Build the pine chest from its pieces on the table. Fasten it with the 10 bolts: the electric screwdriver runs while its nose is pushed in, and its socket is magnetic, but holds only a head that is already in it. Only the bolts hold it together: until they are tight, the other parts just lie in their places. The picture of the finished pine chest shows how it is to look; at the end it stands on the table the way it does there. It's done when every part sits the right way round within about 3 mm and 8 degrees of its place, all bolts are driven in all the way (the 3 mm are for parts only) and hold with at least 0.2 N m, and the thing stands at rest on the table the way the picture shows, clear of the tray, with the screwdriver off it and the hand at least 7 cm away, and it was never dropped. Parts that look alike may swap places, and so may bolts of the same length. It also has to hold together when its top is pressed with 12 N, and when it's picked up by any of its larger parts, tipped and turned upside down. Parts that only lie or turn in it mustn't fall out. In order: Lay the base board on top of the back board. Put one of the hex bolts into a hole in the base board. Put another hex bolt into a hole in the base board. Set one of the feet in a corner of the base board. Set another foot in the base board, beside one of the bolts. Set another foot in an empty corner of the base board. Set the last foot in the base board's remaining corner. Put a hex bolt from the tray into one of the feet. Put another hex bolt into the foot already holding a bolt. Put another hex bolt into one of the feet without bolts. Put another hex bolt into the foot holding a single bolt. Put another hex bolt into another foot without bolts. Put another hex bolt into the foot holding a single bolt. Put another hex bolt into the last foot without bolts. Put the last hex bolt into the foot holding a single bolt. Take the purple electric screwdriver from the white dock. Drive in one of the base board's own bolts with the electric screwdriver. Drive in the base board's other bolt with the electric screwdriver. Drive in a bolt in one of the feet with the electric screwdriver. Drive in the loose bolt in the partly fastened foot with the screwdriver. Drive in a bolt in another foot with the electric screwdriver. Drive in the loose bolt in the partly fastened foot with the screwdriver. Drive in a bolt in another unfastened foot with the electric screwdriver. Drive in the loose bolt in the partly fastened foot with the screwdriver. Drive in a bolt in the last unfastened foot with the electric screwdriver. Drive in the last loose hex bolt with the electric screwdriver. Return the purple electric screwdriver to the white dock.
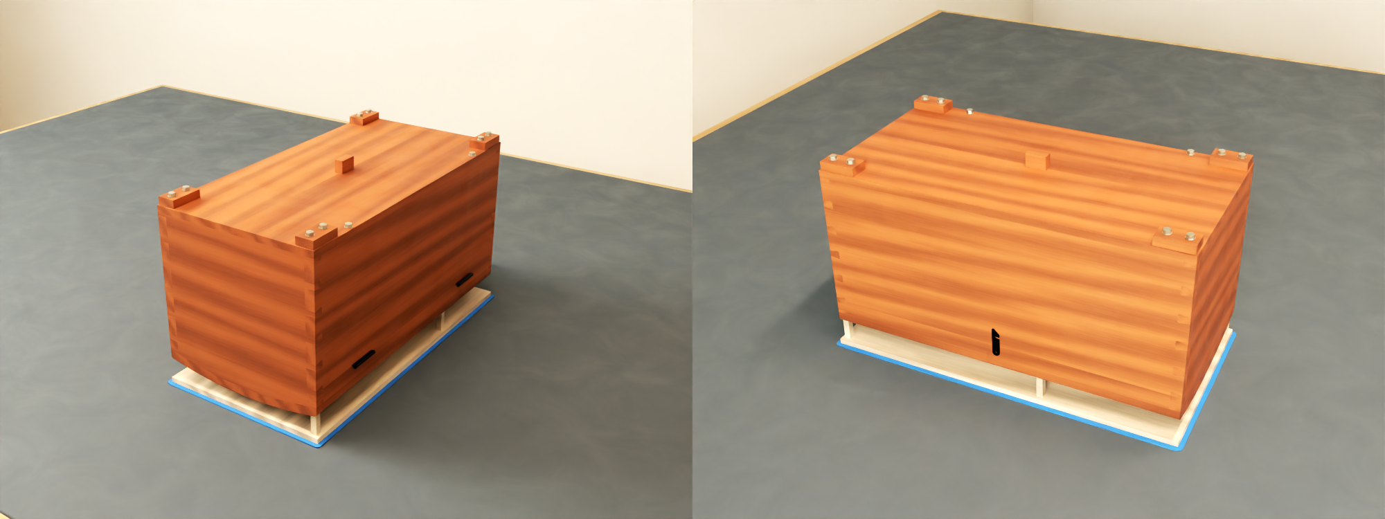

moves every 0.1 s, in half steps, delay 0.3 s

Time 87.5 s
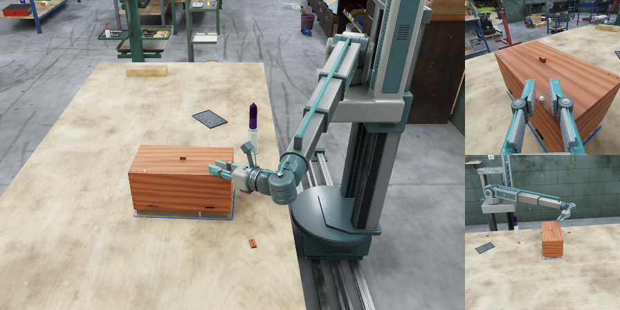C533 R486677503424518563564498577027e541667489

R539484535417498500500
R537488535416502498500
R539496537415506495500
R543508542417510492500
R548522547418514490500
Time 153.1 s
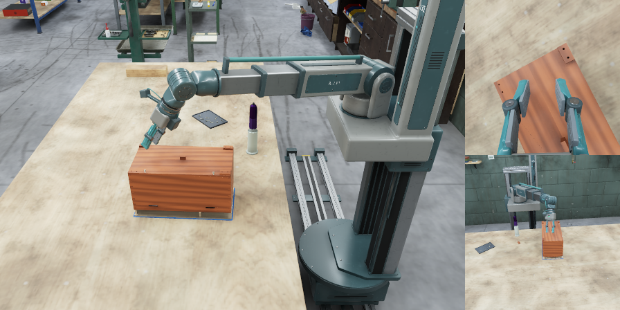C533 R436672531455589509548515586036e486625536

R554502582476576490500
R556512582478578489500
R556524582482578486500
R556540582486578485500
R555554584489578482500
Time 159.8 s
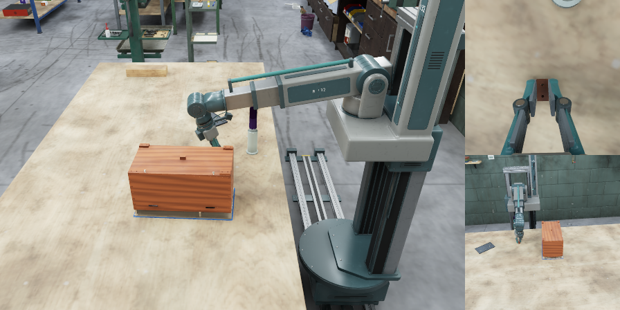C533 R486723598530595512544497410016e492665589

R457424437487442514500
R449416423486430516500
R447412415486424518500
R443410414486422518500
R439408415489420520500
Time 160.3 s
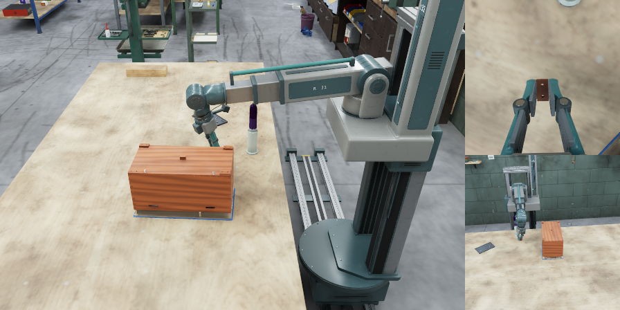C533 R482712592523596513561496421016e492655584

R436408414491418519500
R436406412493418519500
R435406410497418518500
R435406410499418517500
R435412410500418516500
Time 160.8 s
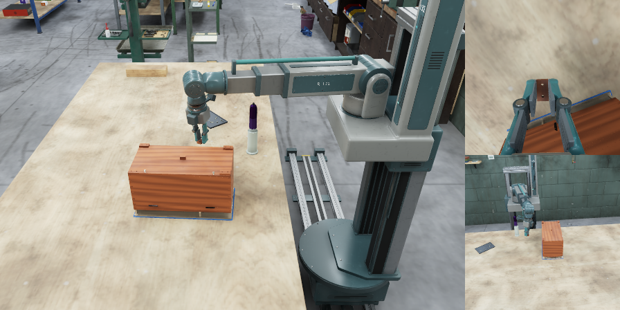C533 R470695576504599513592501462016e492639570

R434422406502418514500
R432442405505418511500
R433462400508418508500
R431480403510418506500
R431492403512418505500
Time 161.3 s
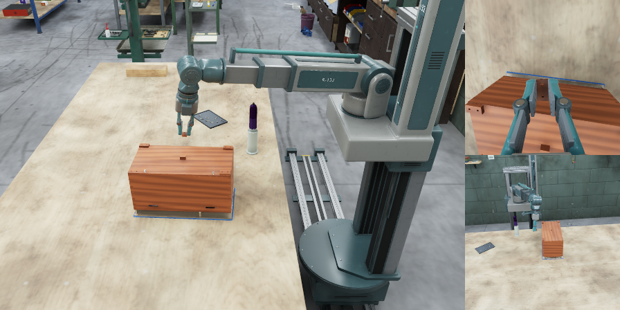C533 R457677558487599510598512515016e489624557

R429498404514418504500
R431502401514418504500
R430502399516418504500
R430500399516418504500
R430498399518420505500
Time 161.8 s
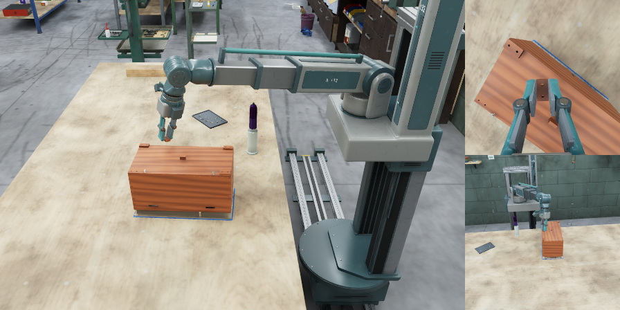C533 R443672539478597508575512565016e481621543

R433498400518422505500
R440504413516430506500
R450512427514442504500
R465522450509458504500
R481528470
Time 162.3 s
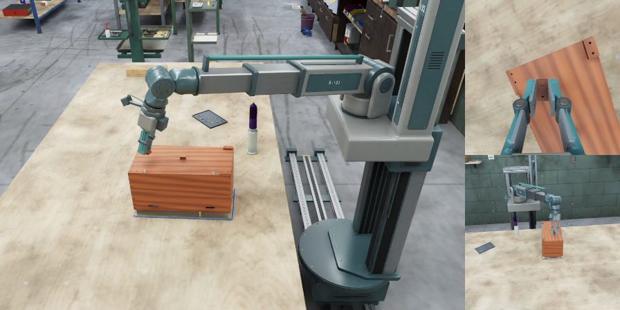C533 R430672519472596506531504595016e470621527

R492528486502488501500
R498522494
hold
R502506499
hold
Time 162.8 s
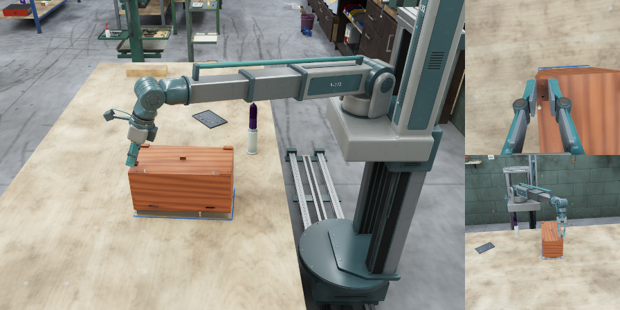C533 R424676509468595504504497600016e465625519

hold
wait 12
R499500498499500502500
R499500498499500504500
hold
hold
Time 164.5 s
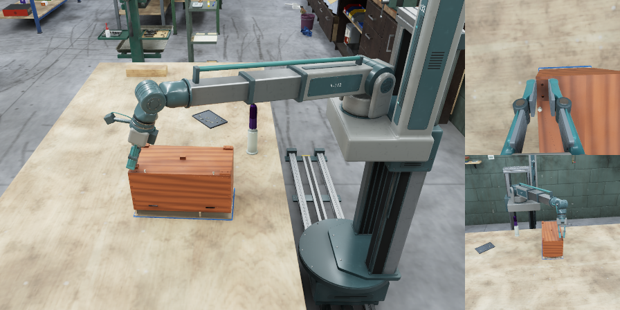C533 R424678509468595504503497600016e465626519

hold
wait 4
R500502500
R500508500
R500514500
R500518500
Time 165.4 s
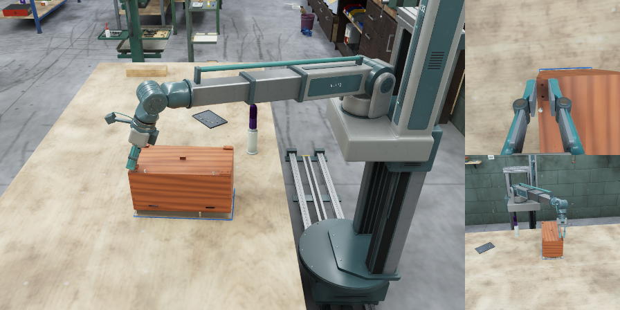C533 R424678509466594504503497600016e466626519

R500518500
R500514500
hold
hold
hold
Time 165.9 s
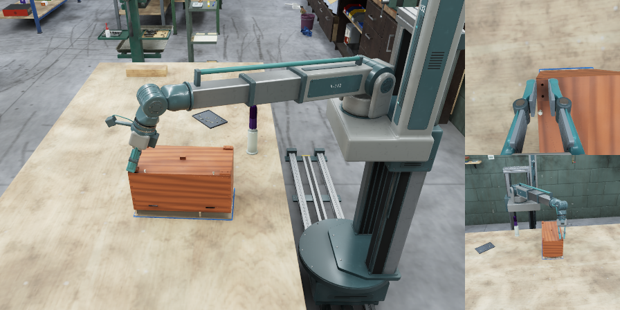C533 R424680509466594504503497600016e466628519

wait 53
R499502498500500500514
R499502498500500500508
hold
R500500500
hold
R500498500
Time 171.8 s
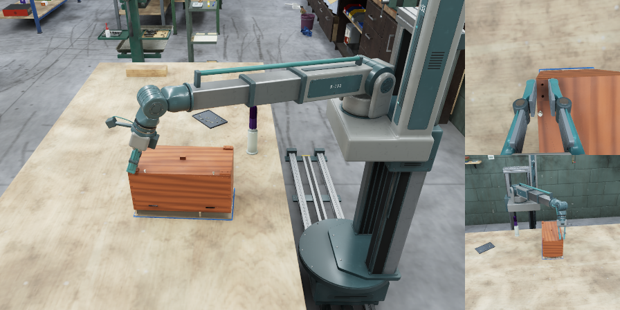C533 R424681508466594504503497600019e466629519

R500496500
R501488504
R503478510500502500487
R508472527498508501500
R517474547496516501500
R527482580496526499500
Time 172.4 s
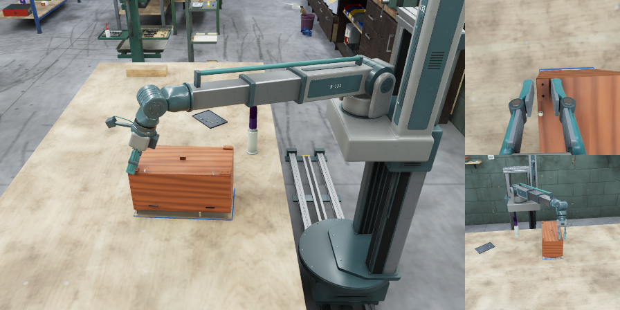C533 R424680508466594504503497600024e466629519

R536490606494536500500
R541496625494544500500
R546502635492548500500
R550504640492548500500
R550504642494548500500
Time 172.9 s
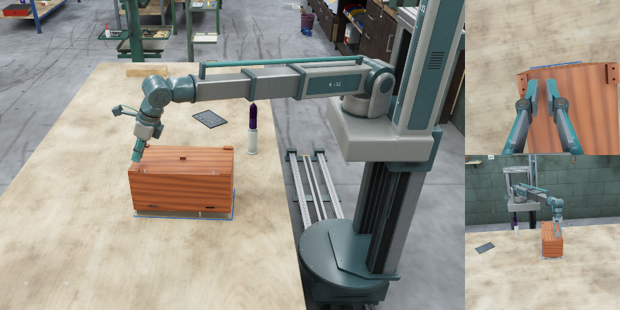C533 R426676516467594505512499599011e470625527

R552510639496548499500
R550520635496546499500
R549526632498544499500
R549530630498542499500
R547530632499542496500
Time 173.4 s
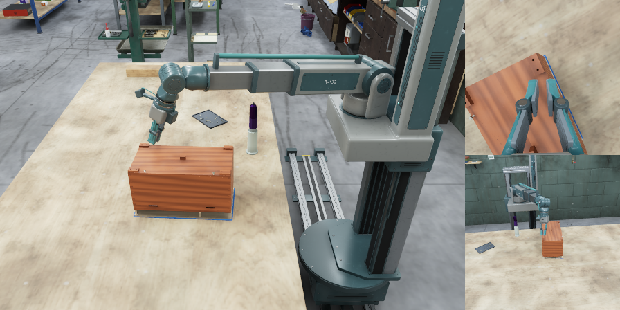C533 R436677545469595510545505589011e479626548

R546532635499542496500
R545534637499542496500
R545534639499542496500
R548532640499542496500
R550530642499542496500
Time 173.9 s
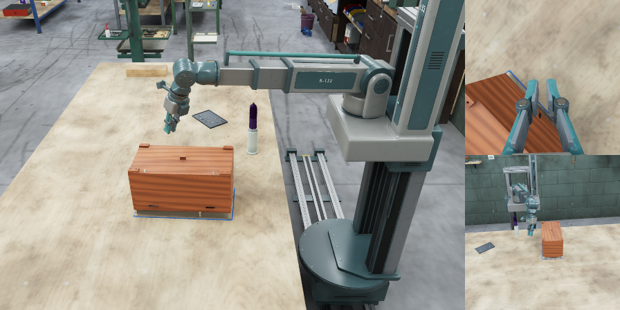C533 R445682571474595516568506573011e486630567

R553530643499544496500
R552530641498544494500
R552534639498546494500
R549536638498546494500
R552538639501546496500
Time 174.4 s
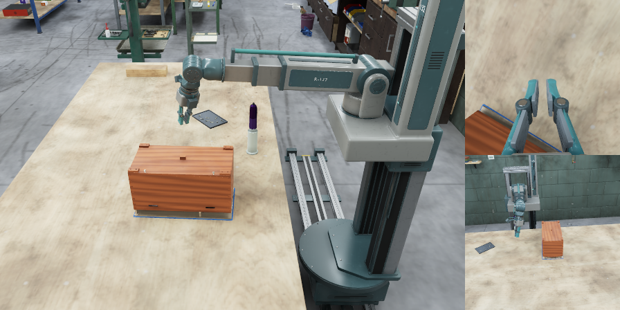C533 R455689598482596520586505551011e492635587

R552536641501546496500
R552536641501546496500
R552536639501546496500
R551534637501546496500
R550534635501546496500
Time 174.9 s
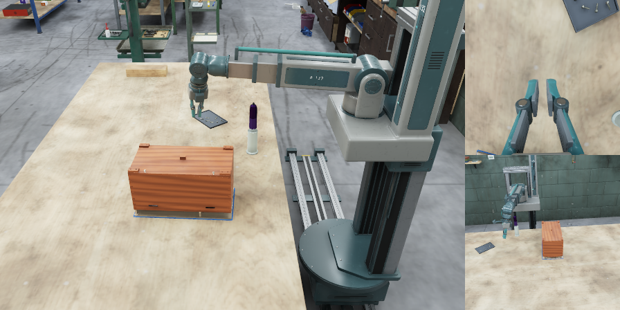C533 R465695625492597523597503523011e496641608

R550536633501548496500
R549538632501548496500
R544538621501544496500
R537542604501540496500
R528544579499530496500
